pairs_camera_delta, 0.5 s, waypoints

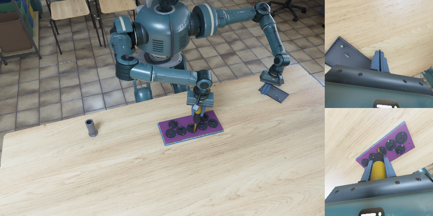R 160 22 1096, 0 63 77, -99 -10 7, 30. L 575 -91 1370, -18 73 66, -96 -27 4, 2. Base. Camera 1031, 1 -64 -77

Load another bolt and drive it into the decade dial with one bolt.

R: position x=+0 y=+7 z=+7 rotation rx=-0.2 ry=+0.0 rz=+0.0 grip=-30 | L: position x=-94 y=+40 z=-43 rotation rx=-16.3 ry=+4.1 rz=+20.0 grip=-1 | base forward=+0 left=+0 turn_left=+0.0
